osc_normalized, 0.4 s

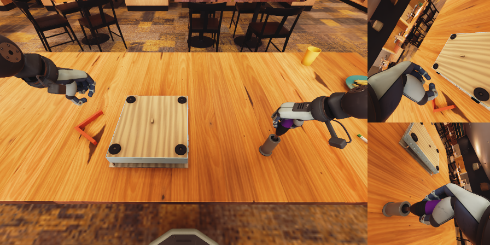R 458 -313 150, 20 -11 -97, 53 85 1, 21, tips 3 14 103, 18 48 106, 4 46 106, -11 40 102. L 472 268 251, 0 0 -100, -96 26 0, 4, tips 14 -28 90, 15 -52 92, 6 -37 62, -8 -34 55. Base. Head 0 50. Camera 130 -2 557, 64 0 -77, 0 -100 0

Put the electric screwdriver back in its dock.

[0.003, 0.009, -0.156, 0.000, 0.000, 0.000, 0.85, 0.000, 0.000, 0.000, 0.000, 0.000, 0.000, 0.000, 0.000, 0.000, 0.000, 0.000, 0.000, 0.000, 0.000, 0.000, 0.000, 0.000, 0.000, 0.91, 0.000, 0.000, 0.000, 0.000, 0.000, 0.000, 0.000, 0.000, 0.000, 0.000, 0.000, 0.000, 0.000, 0.000, 0.000, 0.000, 0.000]
